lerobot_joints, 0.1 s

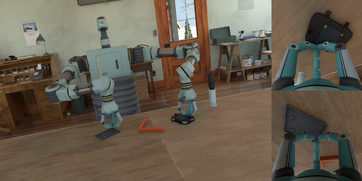R joints 73 19 -82 101 -144 116 106, 462 -38 788, 0 0 -100, -43 90 0, 12, tips 0 -14 132, 12 7 132, -12 7 132. L joints 88 59 -103 95 -119 89 -86, 492 380 785, 0 0 -100, -12 -99 0, 0, tips 0 7 133, 7 -4 133, -7 -4 133. Torso joints 287. Base. Camera 1581 8 1247, -97 9 -24, 13 98 -15
{"right_j1.pos": 73.0, "right_j2.pos": 19.1, "right_j3.pos": -82.5, "right_j4.pos": 100.8, "right_j5.pos": -144.4, "right_j6.pos": 115.9, "right_j7.pos": 105.7, "right_grip.pos": 8, "right_thumb_x.pos": 0.0, "right_thumb_y.pos": -14.1, "right_thumb_z.pos": 132.5, "right_index_x.pos": 11.5, "right_index_y.pos": 7.2, "right_index_z.pos": 132.2, "right_middle_x.pos": -12.1, "right_middle_y.pos": 6.7, "right_middle_z.pos": 132.1, "left_j1.pos": 87.8, "left_j2.pos": 58.8, "left_j3.pos": -103.1, "left_j4.pos": 94.8, "left_j5.pos": -119.0, "left_j6.pos": 89.3, "left_j7.pos": -86.4, "left_grip.pos": 0, "left_thumb_x.pos": 0.0, "left_thumb_y.pos": 7.0, "left_thumb_z.pos": 133.1, "left_index_x.pos": 7.1, "left_index_y.pos": -4.4, "left_index_z.pos": 133.3, "left_middle_x.pos": -7.2, "left_middle_y.pos": -4.2, "left_middle_z.pos": 133.3, "t1.pos": 287.4, "forward.pos": 0.0, "left.pos": 0.0, "turn_left.pos": 0.0}

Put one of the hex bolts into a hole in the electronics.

{"right_j1.pos": 73.0, "right_j2.pos": 19.1, "right_j3.pos": -82.5, "right_j4.pos": 100.8, "right_j5.pos": -144.4, "right_j6.pos": 115.9, "right_j7.pos": 105.6, "right_grip.pos": 8, "right_thumb_x.pos": 0.0, "right_thumb_y.pos": -14.2, "right_thumb_z.pos": 132.5, "right_index_x.pos": 11.6, "right_index_y.pos": 7.3, "right_index_z.pos": 132.1, "right_middle_x.pos": -12.3, "right_middle_y.pos": 6.7, "right_middle_z.pos": 132.1, "left_j1.pos": 87.7, "left_j2.pos": 58.8, "left_j3.pos": -103.1, "left_j4.pos": 94.8, "left_j5.pos": -119.0, "left_j6.pos": 89.3, "left_j7.pos": -86.4, "left_grip.pos": 0, "left_thumb_x.pos": 0.0, "left_thumb_y.pos": 4.7, "left_thumb_z.pos": 130.9, "left_index_x.pos": 3.8, "left_index_y.pos": -2.4, "left_index_z.pos": 131.1, "left_middle_x.pos": -3.4, "left_middle_y.pos": -2.4, "left_middle_z.pos": 130.3, "t1.pos": 287.4, "forward.pos": 0.1, "left.pos": 0.0, "turn_left.pos": 0.0}
